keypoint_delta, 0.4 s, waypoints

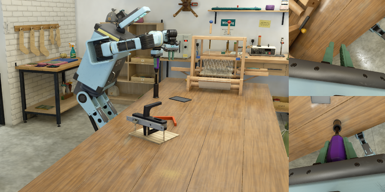R 97 386 2489, 1 100 0, -50 1 -87, 33. L 228 369 2770, 0 100 1, -97 0 -26, 17. Base. Camera 637, 0 24 97, 100 -1 0

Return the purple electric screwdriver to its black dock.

R500556500483501470516501528 L500500500500500500500500500 B500500500
